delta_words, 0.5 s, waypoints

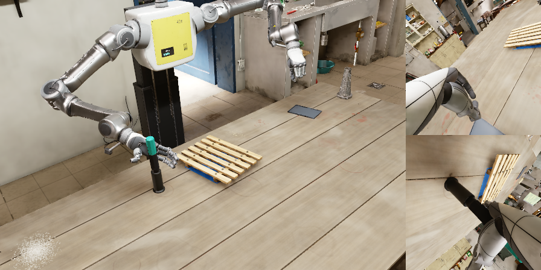R -223 725 1053, 45 22 -86, 73 46 50, 104, tips 6 -39 115, 25 142 112, 6 143 112, -11 143 108. L 394 671 1638, 0 100 0, -22 0 98, 0, tips 18 -39 123, 19 -62 124, 7 -47 80, -11 -44 71. Base. Camera 876, -4 50 87, 100 7 0

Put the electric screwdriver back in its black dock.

R left 28 up 16 away 77t500499499i500500500m501501500r500500500 L right 0 open 1t500500500i500500500m500500500r500500500 B500500500
